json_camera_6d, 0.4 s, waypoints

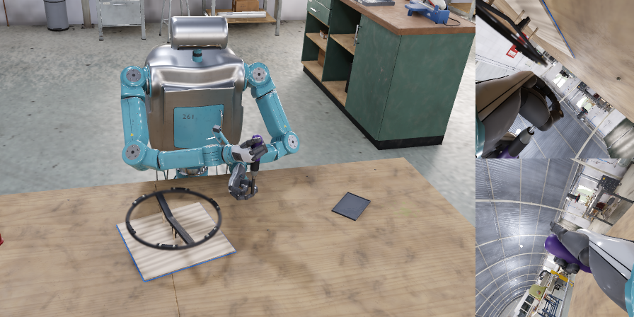R 110 -54 1566, 91 -41 1, 22 46 -86, 0, tips 67 95 78, 21 31 75, 5 28 63. L 54 124 1651, 69 37 -62, 72 -43 55, 0, tips 19 -41 106, 19 -53 107, 7 -45 63. Base. Camera 1093, 5 -85 -52
{"right": {"position": [0.110, -0.054, 1.566], "rotation": [-0.349, -0.785, -0.511, 0.219, 0.462, -0.859], "gripper": 0.000, "thumb": [0.067, 0.095, 0.078], "index": [0.021, 0.031, 0.075], "middle": [0.005, 0.028, 0.063]}, "left": {"position": [0.054, 0.124, 1.651], "rotation": [0.057, 0.823, 0.565, 0.718, -0.427, 0.549], "gripper": 0.000, "thumb": [0.019, -0.041, 0.106], "index": [0.019, -0.053, 0.107], "middle": [0.007, -0.045, 0.063]}, "base": [0.000, 0.000, 0.000]}

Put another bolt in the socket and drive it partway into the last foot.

{"right": {"position": [0.109, -0.065, 1.560], "rotation": [-0.355, -0.782, -0.512, 0.219, 0.464, -0.859], "gripper": 0.000, "thumb": [0.064, 0.095, 0.080], "index": [0.022, 0.031, 0.066], "middle": [0.006, 0.033, 0.057]}, "left": {"position": [0.054, 0.124, 1.651], "rotation": [0.055, 0.821, 0.569, 0.718, -0.429, 0.549], "gripper": 0.000, "thumb": [0.019, -0.045, 0.103], "index": [0.020, -0.051, 0.106], "middle": [0.007, -0.044, 0.064]}, "base": [0.000, 0.000, 0.000]}
